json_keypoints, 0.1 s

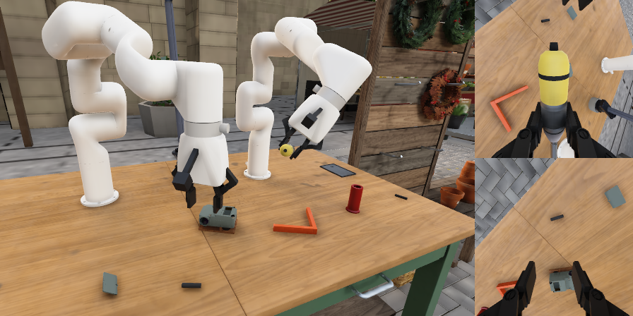R 559 -81 202, -1 0 -100, -66 -75 1, 54. L 483 192 271, -19 -54 -82, -67 -54 51, 31. Camera 1054 -230 480, -86 39 -33, 41 91 3
{"right": {"points": [560.2, -80.9, 321.7, 583.6, -53.4, 201.5, 535.2, -108.8, 202.0]}, "left": {"points": [505.9, 257.5, 369.3, 466.1, 178.6, 284.2, 500.4, 206.0, 258.1]}}

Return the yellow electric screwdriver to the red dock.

{"right": {"points": [571.9, -96.9, 269.7, 592.4, -66.6, 149.7, 551.8, -127.8, 149.8]}, "left": {"points": [511.1, 264.7, 389.0, 493.7, 216.7, 279.9, 503.4, 232.8, 273.1]}}
